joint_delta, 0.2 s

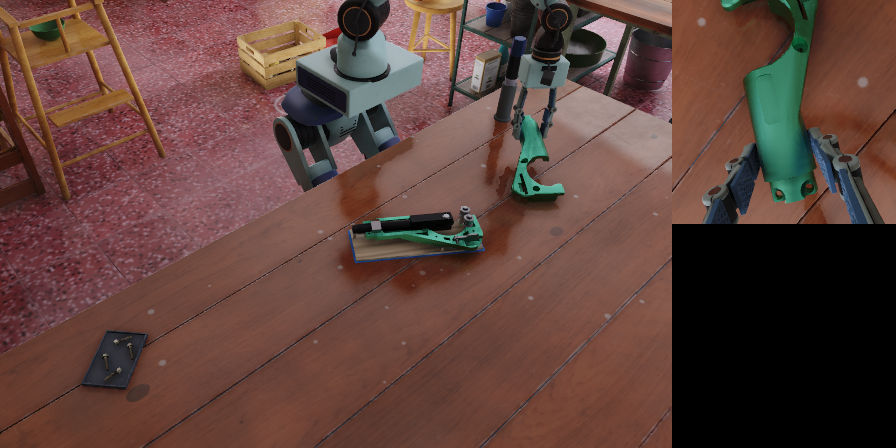R joints -28 27 3 115 -12 37 77, 433 203 72, 9 -7 -99, -60 -80 0, 55. Torso joints 280. Base. Camera 1044 -971 880, -56 48 -68, 66 76 0

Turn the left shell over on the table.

R474523485512481465533490
